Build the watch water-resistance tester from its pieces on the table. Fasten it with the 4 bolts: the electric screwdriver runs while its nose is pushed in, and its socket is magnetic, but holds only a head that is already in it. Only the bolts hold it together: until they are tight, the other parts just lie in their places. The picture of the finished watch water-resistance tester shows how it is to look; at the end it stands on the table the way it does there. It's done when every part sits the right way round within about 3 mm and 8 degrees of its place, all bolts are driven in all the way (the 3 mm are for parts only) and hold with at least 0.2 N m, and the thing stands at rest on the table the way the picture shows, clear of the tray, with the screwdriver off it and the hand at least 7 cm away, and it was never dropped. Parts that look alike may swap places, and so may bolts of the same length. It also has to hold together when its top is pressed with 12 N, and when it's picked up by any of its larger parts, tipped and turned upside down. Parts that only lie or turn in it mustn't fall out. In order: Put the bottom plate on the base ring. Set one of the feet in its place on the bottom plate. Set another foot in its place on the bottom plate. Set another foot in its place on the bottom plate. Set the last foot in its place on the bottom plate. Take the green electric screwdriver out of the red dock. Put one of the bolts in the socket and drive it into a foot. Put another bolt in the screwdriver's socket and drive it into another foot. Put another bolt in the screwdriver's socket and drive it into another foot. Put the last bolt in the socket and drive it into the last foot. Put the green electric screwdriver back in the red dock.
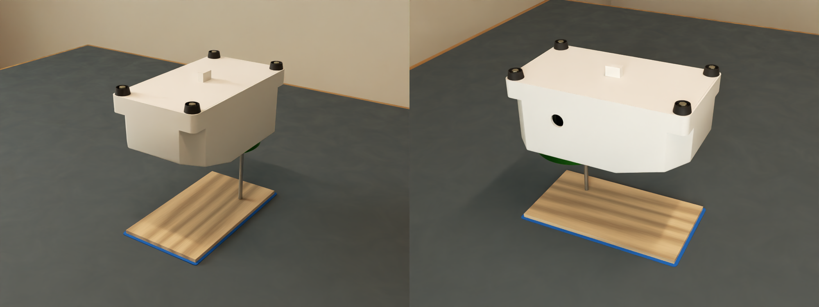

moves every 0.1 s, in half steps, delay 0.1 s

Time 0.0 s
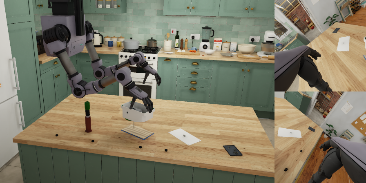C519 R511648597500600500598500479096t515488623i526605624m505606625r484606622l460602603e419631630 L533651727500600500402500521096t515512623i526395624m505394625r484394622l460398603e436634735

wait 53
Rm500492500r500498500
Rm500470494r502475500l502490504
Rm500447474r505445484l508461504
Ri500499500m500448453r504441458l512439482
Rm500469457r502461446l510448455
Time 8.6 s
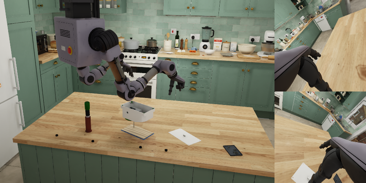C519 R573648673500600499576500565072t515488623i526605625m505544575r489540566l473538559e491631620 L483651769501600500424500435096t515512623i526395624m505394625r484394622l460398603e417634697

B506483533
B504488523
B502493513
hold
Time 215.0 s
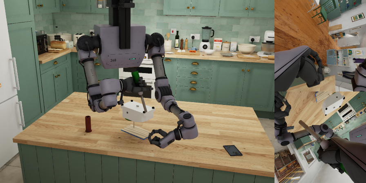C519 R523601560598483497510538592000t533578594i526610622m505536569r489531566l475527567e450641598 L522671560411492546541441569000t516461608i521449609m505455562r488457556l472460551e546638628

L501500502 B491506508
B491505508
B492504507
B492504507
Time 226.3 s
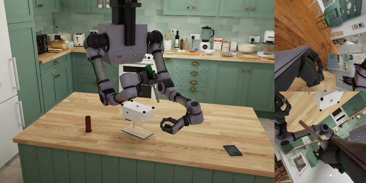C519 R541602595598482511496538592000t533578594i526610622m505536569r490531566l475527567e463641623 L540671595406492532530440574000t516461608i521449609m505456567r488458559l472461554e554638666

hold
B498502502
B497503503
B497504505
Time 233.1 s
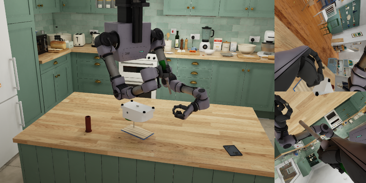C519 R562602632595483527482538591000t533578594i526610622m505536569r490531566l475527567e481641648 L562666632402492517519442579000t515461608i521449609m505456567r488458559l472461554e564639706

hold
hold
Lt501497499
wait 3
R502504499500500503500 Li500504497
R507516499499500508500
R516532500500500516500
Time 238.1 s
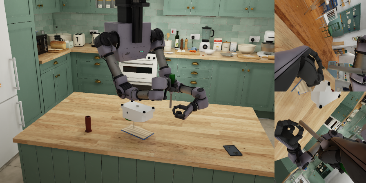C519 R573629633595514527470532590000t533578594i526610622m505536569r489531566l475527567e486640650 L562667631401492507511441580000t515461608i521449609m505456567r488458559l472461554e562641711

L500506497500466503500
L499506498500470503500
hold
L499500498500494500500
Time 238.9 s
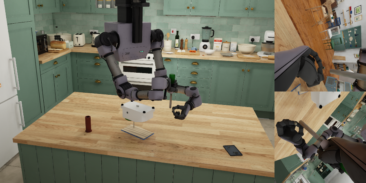C519 R573629633595514527470532590000t533578594i526610622m505536569r490531566l475527567e486640650 L561668630402490481490442581000t515461608i521449609m505456567r488458559l472461554e554647722

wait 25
Lt502497499
hold
L497500500495496504500
L493502498487490510500
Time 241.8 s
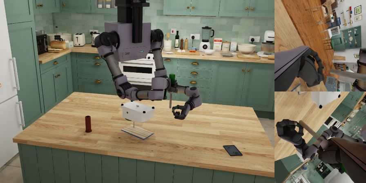C519 R573629633595514527470532590000t533578594i526610622m505536569r489531566l475527567e486640650 L561668630402490481490442581000t516461608i521449609m505456567r488458559l472461554e554647722

L489502499478486515500
L486502498476482519500
L486500498476482519500
L486500498476482519500
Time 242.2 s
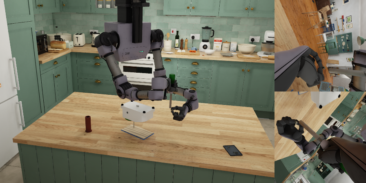C519 R573629633595514527470532590000t533578594i526610622m505536569r489531566l475527567e486640650 L559668629407476473487453587000t516461608i521449609m505456567r488458559l472461554e551649727

L489496499478484517500
L490490497483486514500
L493488498491490507500
L497492500495496504500
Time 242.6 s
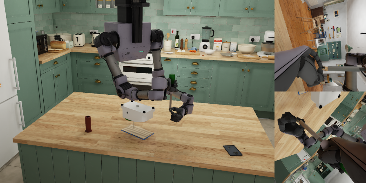C519 R573629633595514527470532590000t533578594i526610622m505536569r489531566l475527567e486640650 L557666628413463468483463591000t516461608i521449609m505456567r488458559l472461554e549649729

L500494500498500501500
hold
L500496500
hold
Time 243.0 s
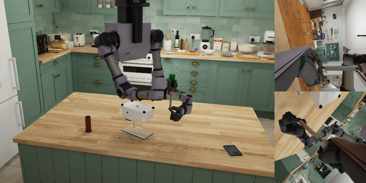C519 R573629633595514527470532590000t533578594i526610622m505536569r490531566l475527567e486640650 L557665628414461468482465592000t516461608i521449609m505456567r488458559l472461554e548650730

L500498500t501497499
L500498500
L497498500
L496498498
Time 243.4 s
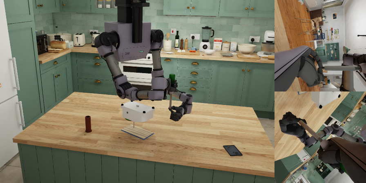C519 R573629633595514527470532590000t533578594i526610622m505536569r489531566l475527567e486640650 L557664628414461468482465592000t516461608i521449609m505456567r488458559l472461554e547650730

L496498498
hold
L500498500501500492500
L503498500505502481500
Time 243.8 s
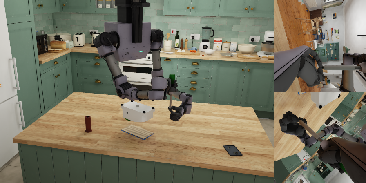C519 R573629633595514527470532590000t533578594i526610622m505536569r489531566l475527567e486640650 L556664628414461468482465592000t516461608i521449609m505456567r488458559l472461554e547650730

L506498501508502471500
L506498501508502468500
L503498500509496473500
L503498500507488479500
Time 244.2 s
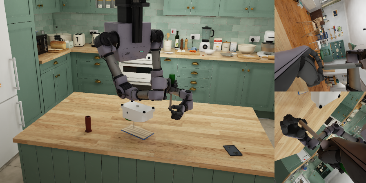C519 R573629633595514527470532590000t533578594i526610622m505536569r489531566l475527567e486640650 L557664628408478467476464590000t516461608i521449609m505456567r488458559l472461554e546650730

L501498504504480489500
L501498504502476496500
L500500503500476500500
L498500501501476502500
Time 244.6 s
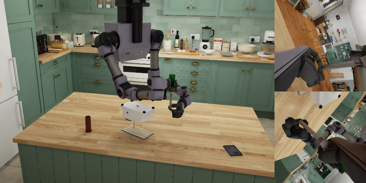C519 R573629633595513527470532590000t533578594i526610622m505536569r490531566l475527567e486640650 L557664628411489455462464585000t516461608i521449609m505456567r488458559l472461554e538651734

L498500501500476503500
L497500502500476503500
L498498501500488500500
L500498500500506500500
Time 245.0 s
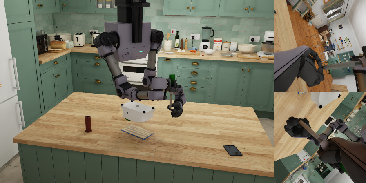C519 R573629633595513527470532590000t533578594i526610622m505536569r490531566l475527567e486640650 L558664628420488441448463577000t516461608i521449609m505456567r488458559l472461554e529650738

L503496498500514500500
L503496498
hold
hold
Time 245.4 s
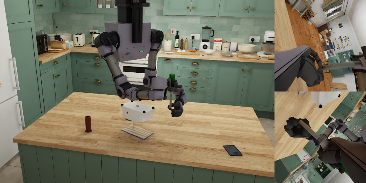C519 R574629633595514527470532590000t533578594i526610622m505536568r490531566l475527567e486640650 L558664628418488444452463579000t515461608i521449609m505456567r488458559l472461554e531650737

L502500499
hold
hold
hold
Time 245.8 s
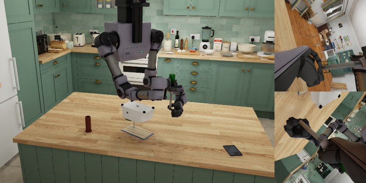C519 R573629633595514527470533590000t533578594i526610622m505536569r490531566l475527567e486640650 L558664628418488445452463579000t515461608i521449609m505456567r488458559l472461554e532651737

hold
hold
hold
hold
L500500500
L500502500
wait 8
L500502500
hold
hold
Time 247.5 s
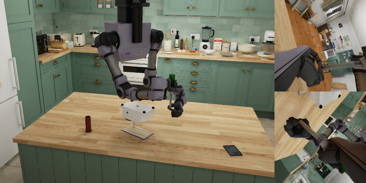C519 R573629633595513527470533590000t533578594i526610622m505536568r490531566l475527567e486640650 L557664628418488445452463579000t516461608i521449609m505456567r488458559l472461554e532651737

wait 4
Li500504497
L500502500i500503498
Lt500499499i500501499
Lt500501500i500499500
hold
Lt500501500i500499500
Lt500502500i500499500
Lt500503500i500497500
Lt500506500i501492500m500500503r500501503l500501502
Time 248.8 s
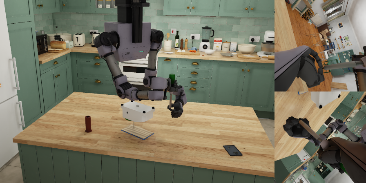C519 R573629633595514527470532590000t533578594i526610622m505536568r490531566l475527567e486640650 L557664628418488445452463579000t516463608i521447610m505456567r488458559l472461554e532651737

Lt500509500i501490500m500500505r500501505l500501504
Li501491500m500500506r500501505
Lt500504500r500501504l500501503
hold
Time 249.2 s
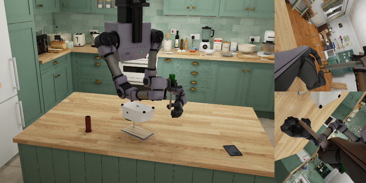C519 R573629633595514527470532590000t533578594i526610622m505536568r490531566l475527567e486640650 L557664628418488445452463579010t516472608i522437609m505456572r489459564l473462558e532651737

Lm500500501
Ll500500501
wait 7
Rm500507488
hold
hold
hold
Rm500507489
hold
hold
R500494500 L501502502
R500482500 L505514506502500499500
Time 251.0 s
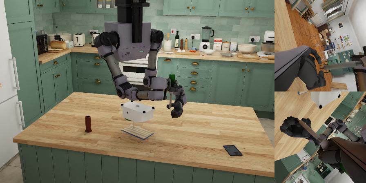C519 R573629633595514527470532590000t533578594i526610622m505536568r490531566l475527567e486640650 L557664628418488445452463579011t516472608i522436610m505456574r489460566l473462559e532651737

R494470502498502501500 L514524517506496501500
R472472507500508503500 L533524542514488502500
R444484513501512502500 L548520567522482503500
R422502521501518502500 L556520583525480503500
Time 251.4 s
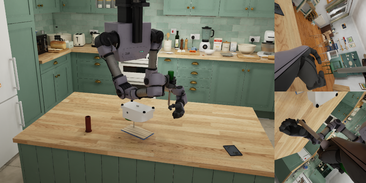C519 R570624633596514523473532591000t533578594i526610622m505536568r490531566l475527567e486640651 L563669634421492439448457574011t516472608i522436610m505456574r489460566l473462559e533651741

R411512522500522500500 L558518587527478505500
R405516524500524500500 L561516590528476503500
R406514526500522500500 L558516589528476503500
R405514524500522500500 L558516589528476503500
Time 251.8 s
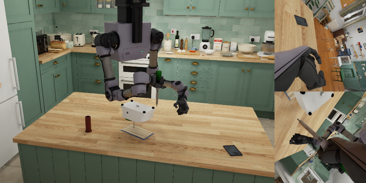C519 R551626638599514508488532594000t533578594i526610622m505536568r490531566l475527567e466648659 L575673652431504427439443555011t516472608i522436610m505456574r489460566l473462559e537649760

R406514523500522500500 L559516588528476503500
R411514522500522500500 L558518589528476503500
R426514520500518500500r499509483 L557518588528478503500
R451522513500512500500m500507490r499509483 L561518587528476503500
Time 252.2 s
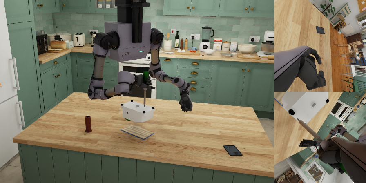C519 R532629642599514492503533594000t533578594i526610622m505536568r490531566l475527567e436649666 L588677671444518419433433531011t516472608i522436610m505456574r489460566l473462559e544643779

R478530507500506500500r499509483 L563516583528476503500
R493534501r499509483 L563516583528476503500
R497528500r499509483 L563516583528476503500
R499516498r499509483 L561518584528476503500
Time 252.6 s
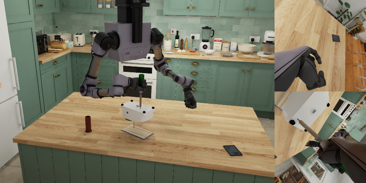C519 R527636643598513488507533594000t533578594i526610622m505536568r490531566l475527567e422646671 L603682690458536417432427502011t516472608i522436610m505456574r489460566l473462559e558629797

R500506500r499509483 L562516586528476503500
Rr499509483 L561514584528478503500
Rr499509483 L561512587530476502500
Rr499509483 L560514585530476502500
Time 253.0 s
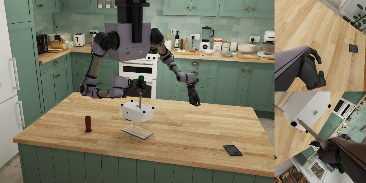C519 R527636643598513488507533594000t533578594i526610622m505536568r489531566l475527567e422646672 L614685706469550419435427479011t516472608i522436610m505456574r489460566l473462559e568617805

Rr499509483 L558518584528478503500
Rr499509483 L561518587528478503500
Rr499509483 L562518586528476503500
Rr499509483 L558518584530476502500
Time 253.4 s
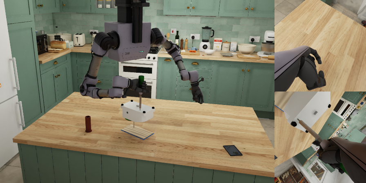C519 R527636643598513488507533594000t533578594i526610622m505536568r489531566l475527567e422646672 L629690727482567428443433452011t516472608i522436610m505456574r489460566l473462559e585597808

Rr499509483 L556520583531478504500
Rr499509483 L551518584528478503500
Rr499509483 L547518585528478503500
Rr499509483 L539518591530478502500
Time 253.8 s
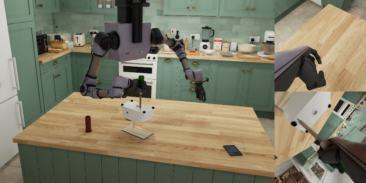C519 R527636643598513488507533594000t533578594i526610622m505536568r489531566l475527567e422646672 L639694743490579439453443433011t516472608i522436610m505456574r489460566l473462559e590592807

Rr499509483 L529516592528478503500
Rr499509483 L518516598528478503500
Rr499509483 L510514597528480503500
Rr499509483 L505516600528478503500
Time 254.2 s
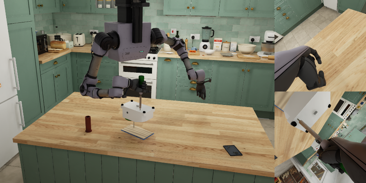C519 R527636643598513488507533594000t533578594i526610622m505536568r490531566l475527567e422646672 L645698764496590456466457416011t516472608i522436610m505456574r489460566l473462559e592590806

Rr499509483 L507516599527478502500
Rr499509483 L507516599527480502500
Rr499509483 L507518599528480503500
Rr499509483 L508520601528478503500
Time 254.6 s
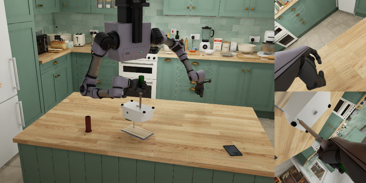C519 R527636643598514488507533594000t533578594i526610622m505536568r490531566l475527567e422646672 L647701786500596474481474405011t516472608i522436610m505456574r489460566l473462559e589593807

Rr499509483 L508518598527478502500
Rr499509483 L509518595527480502500
Rr499509483 L508518588524482501500
Rr499509483 L505514565518486501500
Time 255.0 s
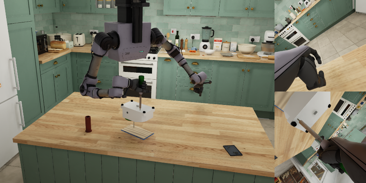C519 R527636643598514488507533594000t533578594i526610622m505536568r490531566l475527567e422646672 L649705807500600492496492400011t516472608i522436610m505456574r489460566l473462559e584604805

Rr499509483 L503508543513490500500
Rr499509483 L503504520
Rr499509483 L502502506503500500500
Rr499509483l498511478
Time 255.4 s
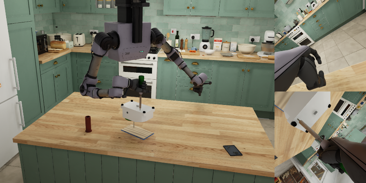C519 R527636643598514488507533594000t533578594i526610622m505536568r490531566l475527567e422646672 L650707815500600499502499400011t516472608i522436610m505456574r489460566l473462559e582611801

Rr499509483
Rr499509483
Rr499509483
Rr499509483
Rr499509483
Rr499509483
Rr499509483
Rr499509483
Rr499509483
Rr499509483
Rr499509483
Rr499509483
Rr499509483
Rr499509483
Rr499509483
Rr499509483
R507498499r499509483
R512498499r499509483
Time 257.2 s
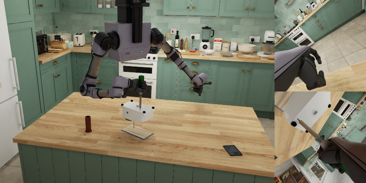C519 R527636643598514488507533594000t533578594i526610622m505536568r489531566l475527567e423646672 L649707815500600499501499400011t516472608i522436610m505456574r489460566l473462559e582611801

R513500497r499509483
R512502499r499509483
R510500500r499509483
R512500499r499509483
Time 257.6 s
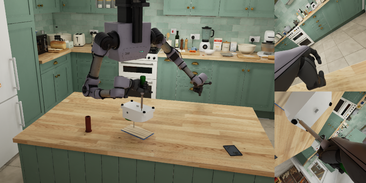C519 R529637643598513488507533594000t533578594i526610622m505536568r489531566l475527567e426647673 L650707815500600500501500400011t516472608i522436610m505456574r489460566l473462559e582611801

R510502497r499509483
R510502497r499509483
R512502499r499509483
R512504499r499509483
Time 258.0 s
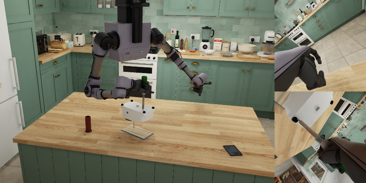C519 R532637643598513488507533594000t533578594i526610622m505536568r490531566l475527567e429648673 L650707815500600500501500400011t516472608i522436610m505456574r489460566l473462559e582612801

R509504498r499509483
R506504498r499509483
R502504499r499509483
R500504500r499509483
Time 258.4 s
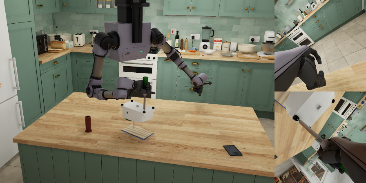C519 R533638642598513488507533594000t533578594i526610622m505536568r489531566l475527567e432649674 L650707815500600500501500400011t516472608i522436610m505456574r489460566l473462559e582612801

R500504500r499509483
R500504500r499509483
Rr499509483
Rr499509483
R500502500r499509483
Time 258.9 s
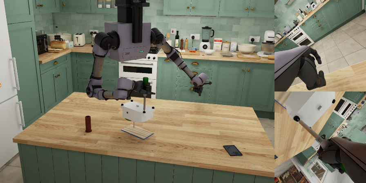C519 R533639642598514488507533594000t533578594i526610622m505536568r490531566l475527567e432649675 L650707815500600499501499400011t516472608i522436610m505456574r489460566l473462559e582611801

R500504500r499509483
R500500500r499509483
Rr499509483
Rr499509483
Rr499509483
Rr499509483
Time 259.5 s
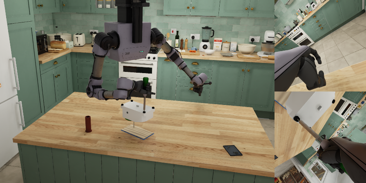C519 R534639642598514488507533594000t533578594i526610622m505536568r490531566l475527567e432649674 L650707815500600499501499400011t516472608i522436610m505456574r489460566l473462559e582612801

Rr499509483
Rr499509483
Rr499509483
Rr499509483
R500498500r499509483
R502498499r499509483
R500500500r499509483
R500500500r499509483
Rr499509483
Rr499509483
Rr499509483
Rr499509483
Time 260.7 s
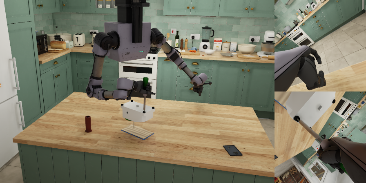C519 R534639642598514488507533594000t533578594i526610622m505536568r489531566l475527567e432649675 L650707815500600499501499400011t516472608i522436610m505456574r489460566l473462559e582611801

Rr499509483
Rr499509483
R500498497r499509483
Rr499509483
Rr499509483
Rr499509483
Rr499509483
Rr499509483
Rr499509483
R498502501r499509483
Rr499509483
Rr499509483
R500500500r499509483
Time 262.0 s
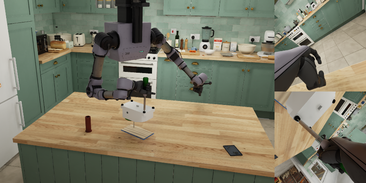C519 R534639642598514488507533594000t533578594i526610622m505536568r490531566l475527567e432649674 L650707815500600499501499400011t516472608i522436610m505456574r489460566l473462559e582611801

Rr499509483
Rr499509483l498511479
Rr499509483
Rr499509483
Rr499509483
Rr499509483
R498500501r499509483
Rr499509483
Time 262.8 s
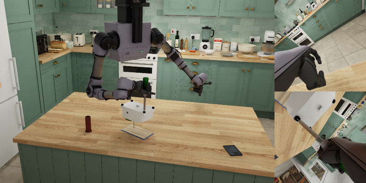C519 R534639642598514488507533594000t533578594i526610622m505536568r489531566l475527567e432649674 L650707815500600499501499400011t516472608i522436610m505456574r489460566l473462559e582611801

R498498501r499509483
Rr499509483
R500500500r499509483
Rr499509483
